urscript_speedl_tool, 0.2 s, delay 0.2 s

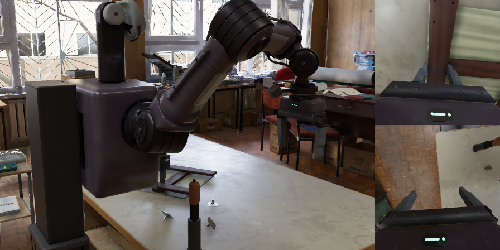R 278 270 996, 0 100 0, -54 0 84, 110. L -122 616 1669, -1 100 1, 43 0 90, 48. Base. Camera 651, 0 21 98, 100 0 0

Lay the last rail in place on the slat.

speedl(in_tool([0.002, -0.002, 0.000, 0.00, 0.00, 0.00]), a=5) # right
rq_move(0) # right
speedl(in_tool([0.004, -0.003, 0.008, 0.00, 0.00, 0.00]), a=5) # left
rq_move(168) # left
set_base([0.000, 0.000, 0.00])
